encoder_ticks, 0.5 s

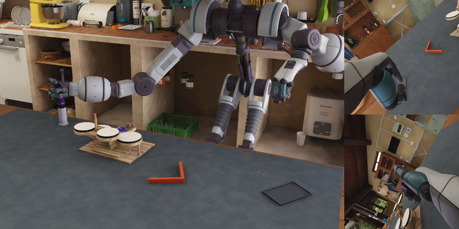R joints 58 28 37 55 100 -88 12, 762 -585 945, 17 97 18, 99 -17 0, 0, tips 89 115 98, 31 57 103, 8 48 92. L joints 68 67 -24 115 66 -79 24, 689 400 1037, 0 0 -100, -99 17 0, 0, tips 24 -44 134, 27 -72 135, 9 -54 93. Torso joints 420. Base. Camera 2140 709 1547, -82 -44 -37, -47 88 0
2710,2372,2474,2679,3183,1051,2182,0,89,115,98,31,57,103,8,48,92,2821,2816,1781,3359,2795,1146,2317,0,24,-44,134,27,-72,135,9,-54,93,420,0,0,2048

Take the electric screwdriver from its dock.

2720,2354,2496,2662,3218,1042,2204,0,83,118,99,31,54,97,8,47,83,2820,2817,1781,3359,2796,1147,2317,0,25,-44,133,27,-72,135,9,-54,93,420,0,0,2048
